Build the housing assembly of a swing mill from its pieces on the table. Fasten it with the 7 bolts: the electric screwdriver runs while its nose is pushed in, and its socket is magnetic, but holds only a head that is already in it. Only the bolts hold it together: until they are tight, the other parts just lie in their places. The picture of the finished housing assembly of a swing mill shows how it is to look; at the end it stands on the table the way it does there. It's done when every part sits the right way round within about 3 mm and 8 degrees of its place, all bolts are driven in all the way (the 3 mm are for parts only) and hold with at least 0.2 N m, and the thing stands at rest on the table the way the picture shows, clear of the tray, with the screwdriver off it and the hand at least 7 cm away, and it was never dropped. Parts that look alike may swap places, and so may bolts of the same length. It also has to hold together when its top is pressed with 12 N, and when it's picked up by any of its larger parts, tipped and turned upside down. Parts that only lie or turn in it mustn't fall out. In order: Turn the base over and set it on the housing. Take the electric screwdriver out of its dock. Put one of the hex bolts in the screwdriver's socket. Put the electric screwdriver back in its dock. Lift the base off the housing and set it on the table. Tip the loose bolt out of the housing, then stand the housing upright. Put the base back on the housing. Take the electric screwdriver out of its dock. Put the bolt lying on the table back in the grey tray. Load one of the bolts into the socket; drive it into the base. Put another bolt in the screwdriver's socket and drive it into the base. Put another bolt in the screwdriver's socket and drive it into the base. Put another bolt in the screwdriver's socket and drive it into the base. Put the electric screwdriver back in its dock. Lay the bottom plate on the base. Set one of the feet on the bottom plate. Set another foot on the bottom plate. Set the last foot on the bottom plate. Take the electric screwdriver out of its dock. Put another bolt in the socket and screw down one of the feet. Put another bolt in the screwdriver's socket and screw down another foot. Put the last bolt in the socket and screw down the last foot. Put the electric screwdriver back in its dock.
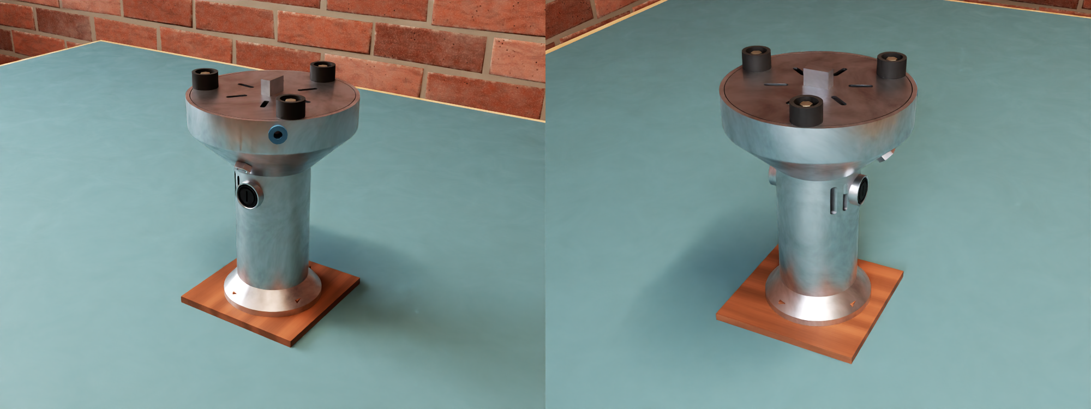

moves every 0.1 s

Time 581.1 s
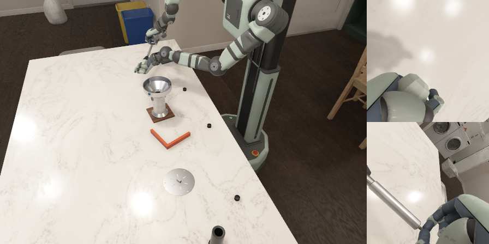C545 R454678586497599514403494523000t515534589i516544591m505537553r492536547e496566581 L431688542400493499507401486000t531450588i517470565m505473562r493476558e541663505

hold
hold
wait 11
Rt500504498i501495497
Rt500499500i500499500
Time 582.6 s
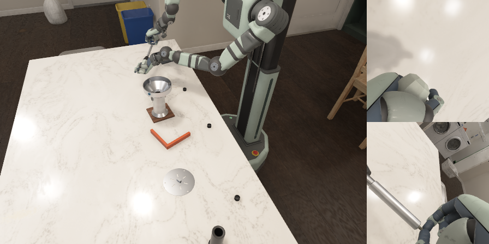C545 R454678586497599514403494523000t515534589i516545591m505537553r492536547e496566581 L431688542400493499507401486000t531450588i517470565m505473562r493476558e541663505

Ri500501500
Rt500499500
Rt500499500i500502500
Rt500498500i500502500
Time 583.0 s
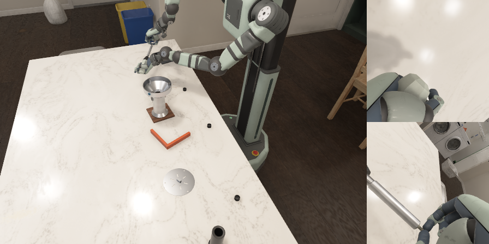C545 R454678586497599514403494523000t515532590i516546591m505537553r492536547e496566581 L431688542400493499507401486000t531450588i517470565m505473562r493476558e541663505

Rt500494500i499507500m500500501r500500501
Rm500499505r500499504
Rt499496501m500498506r500498505
Rt499498501m500499506r500498506
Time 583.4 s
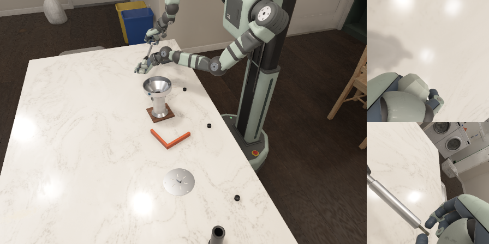C545 R454678586497599514403494523004t515527590i515552591m505536558r492534551e496566581 L431688542400493499507401486000t531450588i517470565m505473562r493476558e541663505

Ri500501501m500500505
Rr500500503
Rt500499500r500500502
Rm500501501
hold
Rm500500501
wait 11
Lr500489483
hold
hold
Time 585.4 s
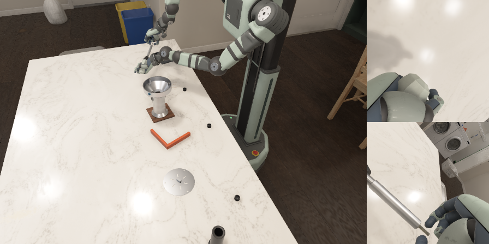C545 R454678586497599514403494523007t514526590i515553592m505536562r492534555e496566581 L431688542400493499507401486000t531450588i517470565m505473562r493476558e541663505

hold
hold
hold
hold
hold
hold
Lr499489482
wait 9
R502498500 L502498498
R502494499 L500498491
R503488499 L498497483
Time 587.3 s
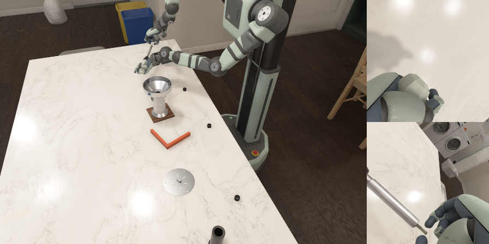C545 R455677586497599514403494523007t514526590i515553592m505536562r492534555e496565582 L431688541400494499507401486000t531450588i517470565m505473562r493476558e541663504

R504482498 L499488478498501502500
R505478496 L502478477495502504500
R509481487 L506465482492503506500
R512485477499499501500 L509455487489505508500
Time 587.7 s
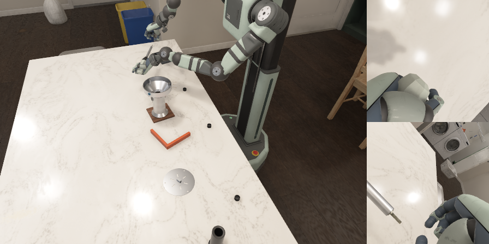C545 R456669584497599514403494523007t514526590i515553592m505536562r492534555e502558582 L432679532401488502512401493000t531450588i517470565m505473562r493476558e542664495

R515488470 L511452488488505510500
R516491467499498500500 L513455488487505511500
R516491467498497500500 L513454487485506512500m501491482e500492470
R517490470498497500500 L514454486484506512500
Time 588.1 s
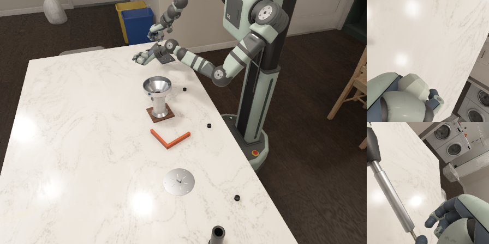C545 R463665570496599512402494520007t514526590i515553592m505536562r492534555e509555574 L437658527405473516529405513000t531450588i517470565m505473562r493476558e542661481

R517489471497497501500 L515453484484506513500
R517490470496496501500 L515453483483507514500
R517490468496495501500 L516454482481508515500e506483465
R516490467495495501500e504497499 L516457481480508515500
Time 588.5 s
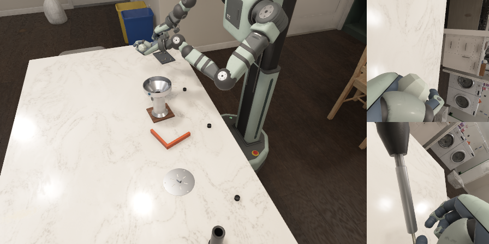C545 R470660556494600507401493514007t514526590i515553592m505536562r492534555e516552569 L444638520415460535551420533000t531450588i517470565m505473562r493476558e544654465

R516491468495494501500e497499504 L517462481480508516500
R515491469494493501500 L518465482479508516500
R516491470493492501500 L517469482479508516500
R517491470493492501500 L516471482480508517500
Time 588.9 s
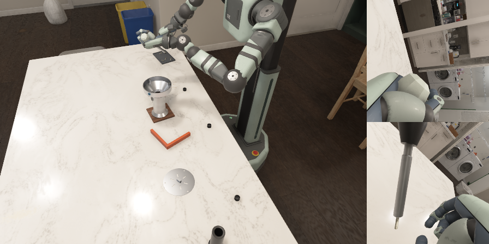C545 R476657543493600499400493506007t514526590i515553592m505536562r492534555e518550569 L451624513429456555570445546000t531450588i517470565m505473562r493476558e551644449

R517491470493492501500e498500502 L516475482480508516500
R516490471492491501500e493501505 L515480482479508516500m500490483
R515491472491490501500 L514484484478509516500i501494477
R516491473491490502500 L514489485479509516500
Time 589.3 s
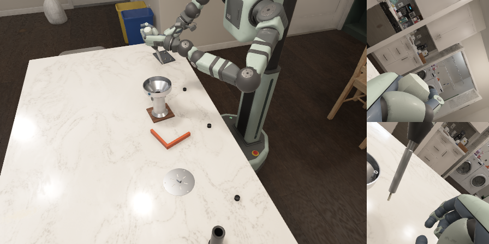C545 R484652527492598484401491492007t514526590i515553592m505536562r492534555e518550570 L459614504450464579587485548000t531450588i517470565m505473562r493476558e560635439

R515491476492491502500 L516498484480508516500
R513493479492491501500 L517507485481507515500
R510494481493492501500 L511520492487505509500e510504498
R509494483494492501500 L505530499494503504500i500494477
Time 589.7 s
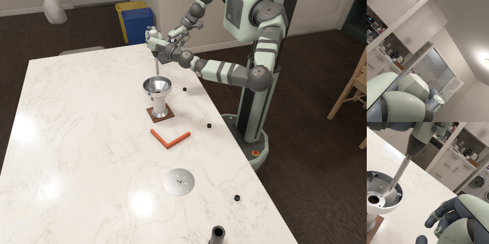C545 R489649516493596472403487480007t514526590i515553592m505536562r492534555e519549569 L465618498465478591591515539000t531449588i517470565m505473562r493476558e567632435

R507495486494493501500 L502529503
R506495489495495501500 L500523503
R506496492496496501500 L500517503499500500500
R505497494497497501500 L501511502
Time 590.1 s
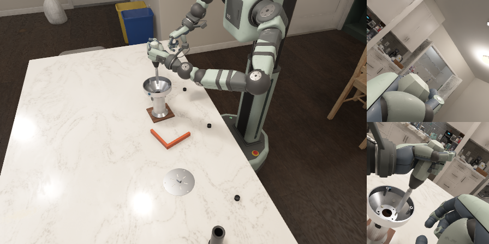C545 R491647510494594466405484473007t514526590i515553592m505536562r492534555e519550569 L465629499466478591591516538000t531449588i517470565m505473562r493476558e567637437

L501504501
R502499500
hold
hold
L501499502499500500500
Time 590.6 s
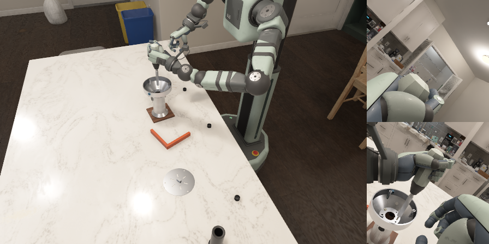C545 R492647509495593464406483472007t514526590i515553592m505536562r492534555e519550569 L465631499466478592591517538000t531449588i517470565m505473562r493476558e567637437

hold
Lt497489494
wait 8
Lt498489494
hold
hold
hold
hold
Lt498489493
hold
L500499501
L500501501
L501502502
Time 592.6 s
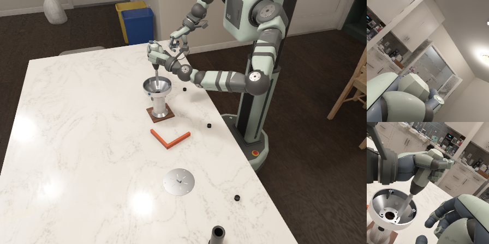C545 R492647509495593464406483472007t514526590i515553592m505536562r492534555e519550569 L465631499466478592591517538000t531449588i517470565m505473562r493476558e566638437

L501502502
hold
L501500502
L501500502
